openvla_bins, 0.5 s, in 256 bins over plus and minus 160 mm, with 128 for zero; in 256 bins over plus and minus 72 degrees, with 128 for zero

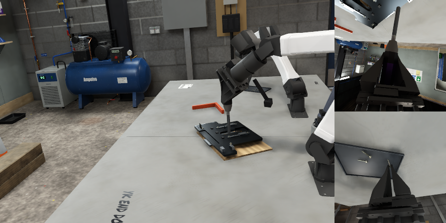R 474 -150 1915, 15 88 45, -94 -2 35, 6. L 204 -39 1109, -53 48 70, -66 30 -69, 30. Camera 540, -10 -94 -32

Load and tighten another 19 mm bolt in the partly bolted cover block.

129 127 129 132 160 138 8 128 128 128 128 128 128 65
